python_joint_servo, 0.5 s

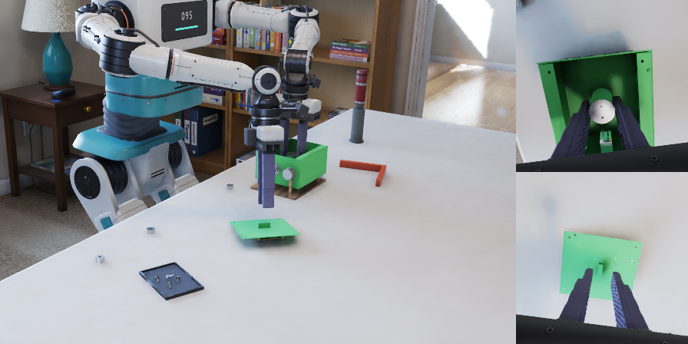R joints 87 40 -97 77 -100 80 -4, 576 -290 76, 11 -12 -99, 68 -71 17, 30. L joints 89 11 -101 80 -90 79 -20, 480 11 68, 0 -1 -100, 100 0 0, 36. Torso joints 331. Camera 1226 -1449 615, -47 81 -34, 86 51 3
right.servo_j([1.520, 0.693, -1.698, 1.351, -1.746, 1.396, -0.072])
right.gripper.move(0.030)
left.servo_j([1.545, 0.190, -1.758, 1.401, -1.564, 1.373, -0.356])
left.gripper.move(0.036)
torso.move(0.331)

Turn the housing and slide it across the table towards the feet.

right.servo_j([1.519, 0.694, -1.699, 1.350, -1.746, 1.395, -0.073])
left.servo_j([1.540, 0.185, -1.760, 1.393, -1.566, 1.370, -0.358])
left.gripper.move(0.048)
